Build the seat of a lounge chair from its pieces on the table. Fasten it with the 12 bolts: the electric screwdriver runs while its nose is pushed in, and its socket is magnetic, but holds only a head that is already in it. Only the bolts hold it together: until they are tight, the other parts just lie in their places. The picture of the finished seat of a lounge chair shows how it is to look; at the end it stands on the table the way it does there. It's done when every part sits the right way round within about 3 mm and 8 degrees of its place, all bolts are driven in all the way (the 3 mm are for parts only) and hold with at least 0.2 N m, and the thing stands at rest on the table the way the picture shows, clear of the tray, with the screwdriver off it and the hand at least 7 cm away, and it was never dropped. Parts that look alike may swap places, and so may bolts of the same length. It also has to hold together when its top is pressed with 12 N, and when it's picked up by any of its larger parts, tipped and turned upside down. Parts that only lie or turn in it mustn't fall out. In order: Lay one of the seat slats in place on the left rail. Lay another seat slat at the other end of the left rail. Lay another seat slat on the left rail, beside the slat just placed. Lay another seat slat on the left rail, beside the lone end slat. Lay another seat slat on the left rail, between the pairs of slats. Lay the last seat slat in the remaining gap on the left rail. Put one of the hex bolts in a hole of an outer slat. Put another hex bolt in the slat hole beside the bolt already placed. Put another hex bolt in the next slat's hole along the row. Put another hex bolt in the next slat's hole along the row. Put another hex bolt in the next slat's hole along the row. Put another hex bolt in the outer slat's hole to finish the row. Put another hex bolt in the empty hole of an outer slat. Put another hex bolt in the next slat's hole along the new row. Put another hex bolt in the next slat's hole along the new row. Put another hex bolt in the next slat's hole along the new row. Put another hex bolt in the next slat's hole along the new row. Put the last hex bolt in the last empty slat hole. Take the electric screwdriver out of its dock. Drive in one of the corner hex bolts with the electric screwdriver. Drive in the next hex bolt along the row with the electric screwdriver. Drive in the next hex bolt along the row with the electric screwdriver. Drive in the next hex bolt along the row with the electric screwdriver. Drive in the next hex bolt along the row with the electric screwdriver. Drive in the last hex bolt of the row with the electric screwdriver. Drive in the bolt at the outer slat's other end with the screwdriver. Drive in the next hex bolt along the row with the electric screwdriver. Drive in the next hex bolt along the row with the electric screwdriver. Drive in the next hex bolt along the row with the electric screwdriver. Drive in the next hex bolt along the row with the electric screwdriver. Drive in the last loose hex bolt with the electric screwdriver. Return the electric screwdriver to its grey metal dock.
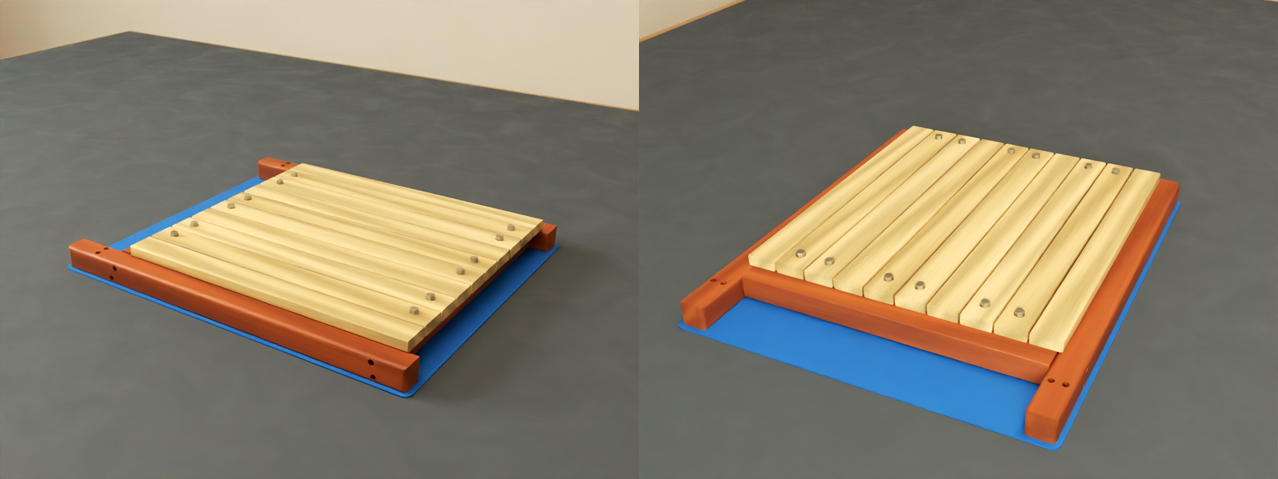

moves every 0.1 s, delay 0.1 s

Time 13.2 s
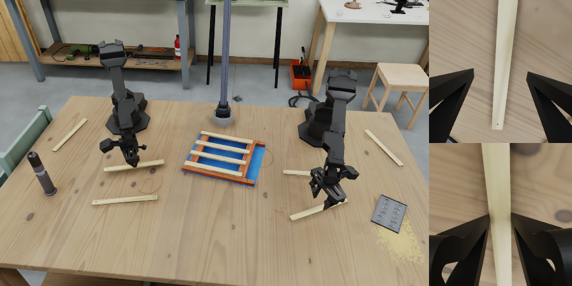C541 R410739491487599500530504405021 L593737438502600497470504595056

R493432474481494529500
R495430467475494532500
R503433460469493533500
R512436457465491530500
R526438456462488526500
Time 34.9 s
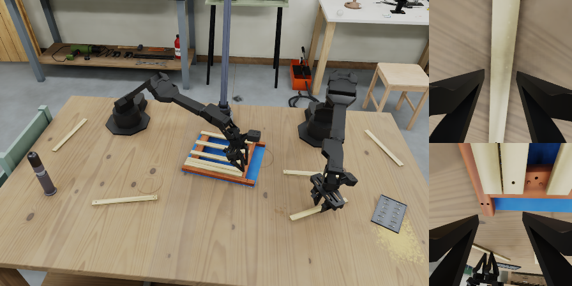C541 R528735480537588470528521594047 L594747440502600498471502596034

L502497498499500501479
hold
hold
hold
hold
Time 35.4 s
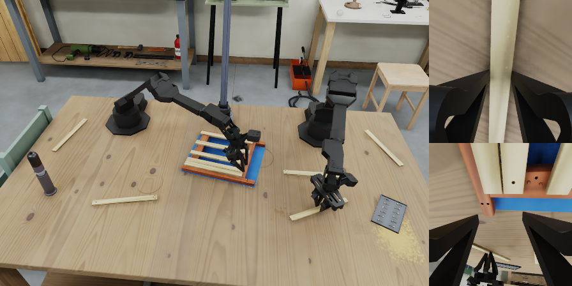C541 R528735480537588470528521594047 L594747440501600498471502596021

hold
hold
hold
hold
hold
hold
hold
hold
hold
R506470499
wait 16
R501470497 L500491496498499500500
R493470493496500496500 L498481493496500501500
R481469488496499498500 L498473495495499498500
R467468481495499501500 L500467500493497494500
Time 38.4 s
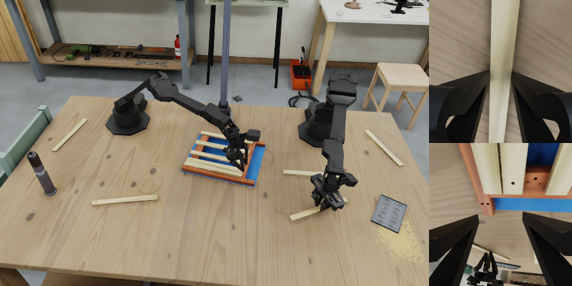C541 R526734480537588470527521594047 L595747440502600499471502596021

R453469473495499503500 L503458505489495487500
R442471468496499505500 L506450510483492479500
R435473466496498507500 L507445512476491474500
R433474465497498507500 L506438508469491473500
R432476466498497508503 L502433504462494476500
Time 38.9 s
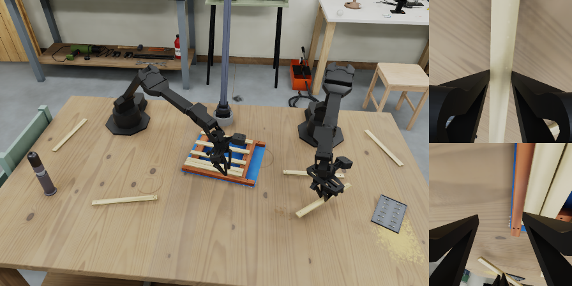C541 R505733470528591469520526594047 L598733444531594482462529588021

R432477468498497508500 L497430501457496480500
R430479471499496508500 L490427499453500486500
R428480473499496508500 L482426498452504492500
R427481475500496508500 L473424499452509497500
R426480478500496508500 L465424502452513502500
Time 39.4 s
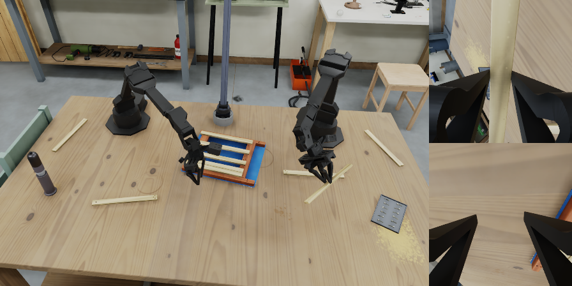C541 R477733460515595473510526596050 L594710445548561437469579553021

R427481480501496507500 L458426507454517507500
R427481482502496507500 L452431515456520511500
R428482483503496507507 L451438522461523513500
R428483486503496507500 L452446526466524513500
R427483488504495506500 L458456526473522511500
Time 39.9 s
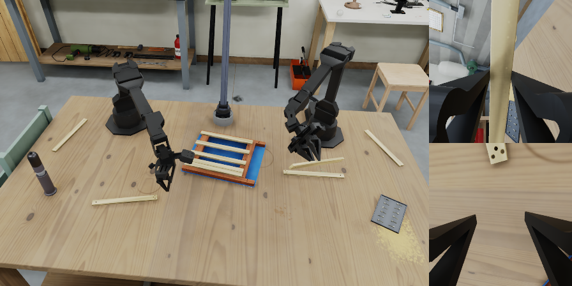C541 R451734454505598479501520598055 L578689449527524407465593514021

R426484491504495506500 L469466523480518509500
R426488492506495505500 L480475517487512506500
R427495493507495505500 L490482511492507504500
R430500493508495504500
R435502493508495503500
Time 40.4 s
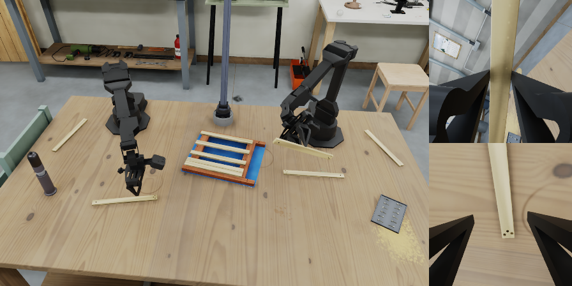C541 R419735451496600492490508599057 L568682455506506400459591503021

R446503492507496502500
R460499491504497501500
R476496491501498500500
hold
R496492494
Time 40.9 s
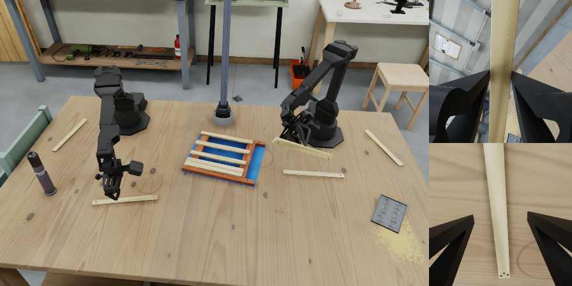C541 R404738449494600500486499599057 L568682455506506400459591503021

hold
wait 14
L496489501499500502500
L490490501502499501500
L480494503508497500500
L470502506514496499500
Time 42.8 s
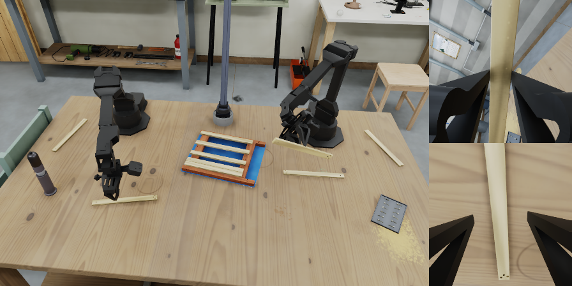C541 R404738449494600501485498599057 L566682455508510401460591506021

L461515515522497497500
L456527523528498495500
L453535530531500493500
L453539535532503493500
L453539540531505493500
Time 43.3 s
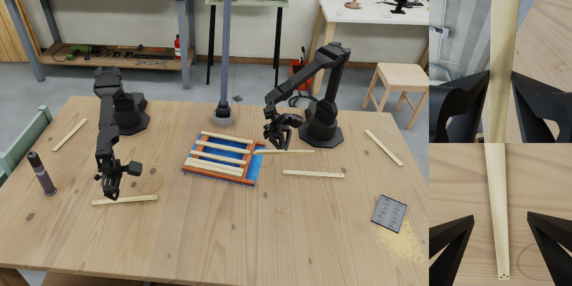C541 R404738449494600501485498599057 L551694464513544411470587539021

L454537544530507494500
L454535548529509494500
L455533551528511495500
L456530554527513495500
L458528556526514496500
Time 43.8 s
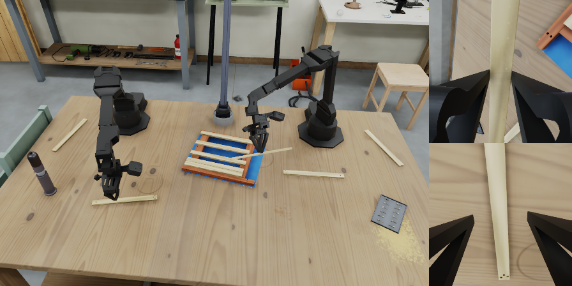C541 R404738449494600501485498599057 L535712482511575435487566574021

L458525559526515497500
L458523560525516498500
L459521561525517499500
L460521562525518500500
L462519563524518502500
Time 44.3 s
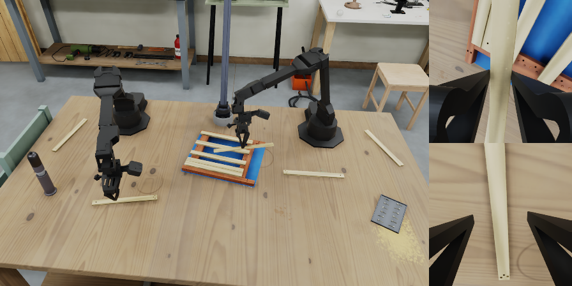C541 R404738449494600501485498599057 L520724505505593463510536593021

L462517564523518503500
L464515562521517504500
L466513558519516504500
L472510547516512504500
L478505534511509504500
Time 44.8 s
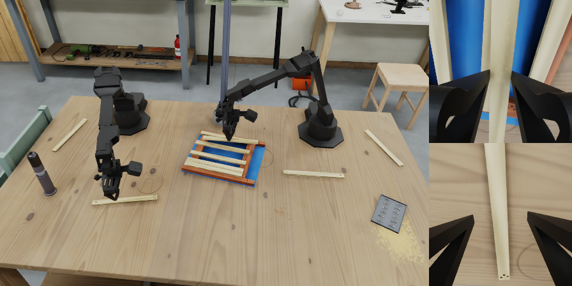C541 R404738449494600501485498599057 L509734528500600491531509595021

L484500520507505504500
hold
hold
hold
L493491502
hold
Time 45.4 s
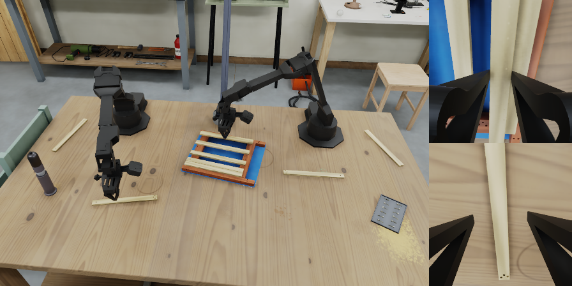C541 R404738449494600501485498599057 L507736532499600497534503594021

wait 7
L494490501
L496489500500501505500
L497488499500501506500
L498491499500501507500
L498494499
L497501499500500504500
L498505499500500502500
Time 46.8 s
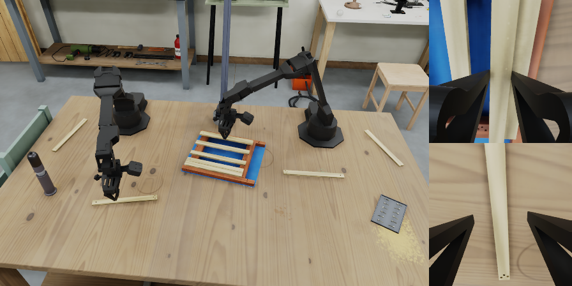C541 R404738449494600501485498599057 L507738533496600498535504593021

L498505499
L500505499
hold
hold
hold
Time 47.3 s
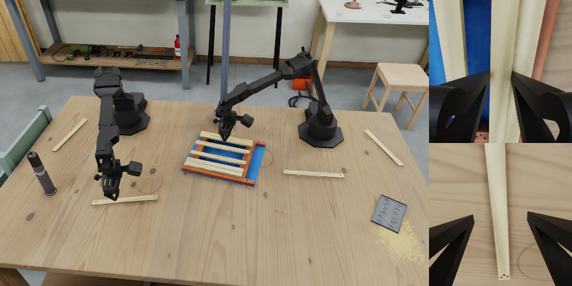C541 R404738449494600501485498599057 L507740533496600498535504593021

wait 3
L498495499
L496491500500500503500
L495488500500500503515
hold
L494486501500500504503
L492482501500500505500
L493479501
L497478500
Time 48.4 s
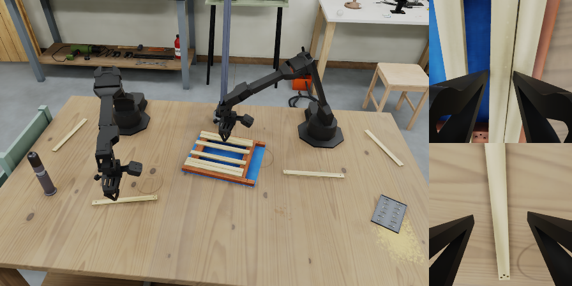C541 R404738449494600501485499599057 L507740533496600498535503594026

L504477498499500504500
L514478496
L526482492499500503493
L537487488499500502500
L545490484499500502491
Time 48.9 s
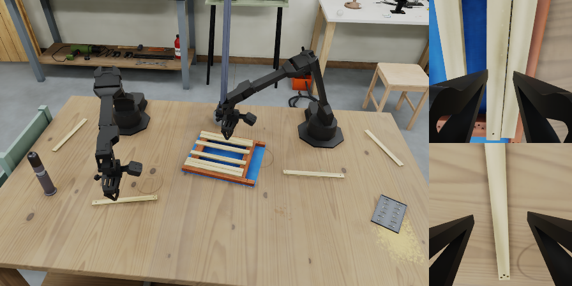C541 R404738449494600501485499599057 L512738533496600498536504593020

L550492483498500502500
L552493484498500502494
L551493485
L547495486499500501500
L537498488
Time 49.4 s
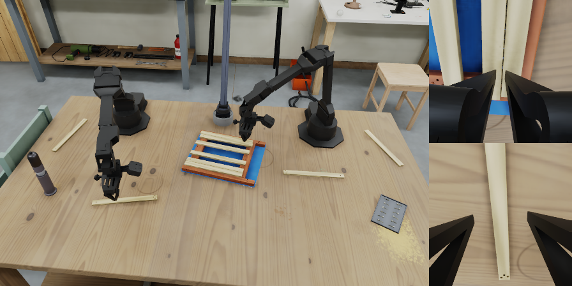C541 R404738449494600501485499599057 L532738528497600497536504593009

L524501491
L507504495
L495504499
L489501501
L489501502
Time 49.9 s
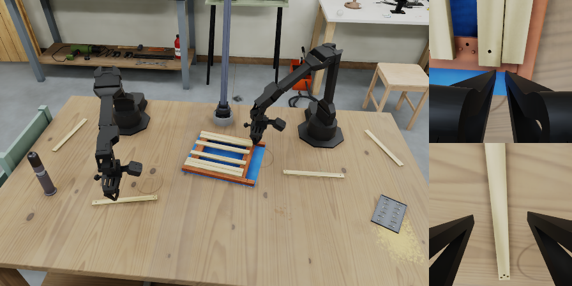C541 R404738449494600501485499599057 L540741525497600497536504593009

L487498502
L486495501
L486494501
L487494501
L488494501
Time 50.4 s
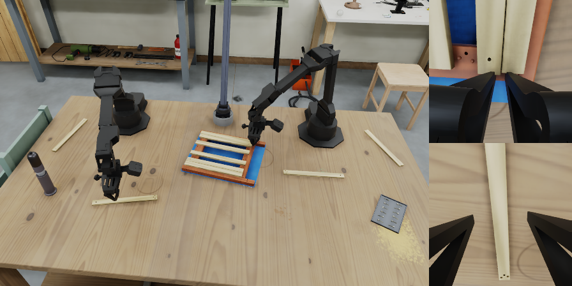C541 R404738449494600501485499599057 L538742526498600497536504593009

L488493501
hold
L490491501
L495490500
L497486499499500504520
L495478498499500505500
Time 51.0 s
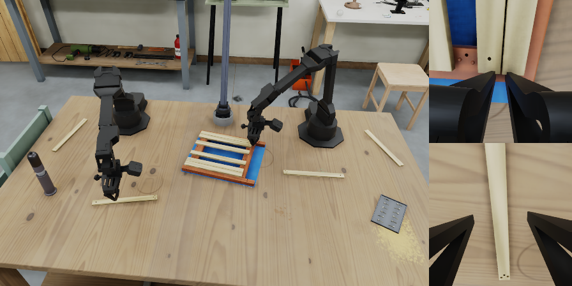C541 R404738449494600501485499599057 L538742526499600497536503593010

L494471497498500506532
L494470497
L493471496498500505518
L493475496
L493480497
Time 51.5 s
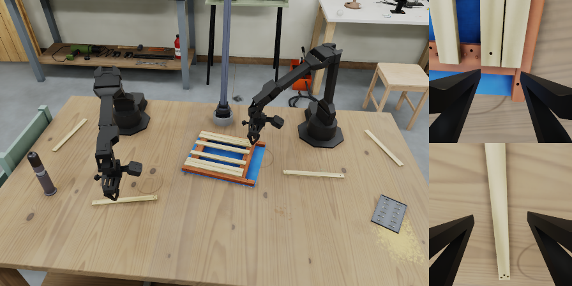C541 R404738449494600501485499599057 L538736526498600496535504593046

hold
L493486497
hold
hold
hold
hold
hold
hold
hold
hold
hold
L493487497
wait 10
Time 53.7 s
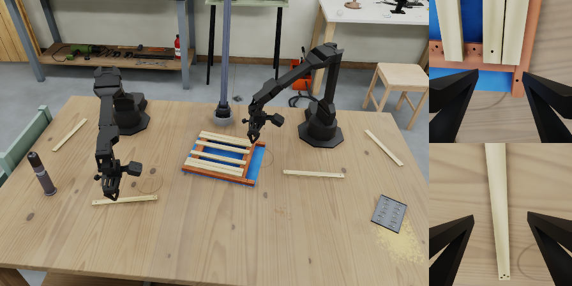C541 R403738449494600501485499599057 L538735526498600496535505593046

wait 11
R500493496
R500498497
R500504497498499500486
R499511498
R499515497499500500483
R499516497499500499500
R499514498
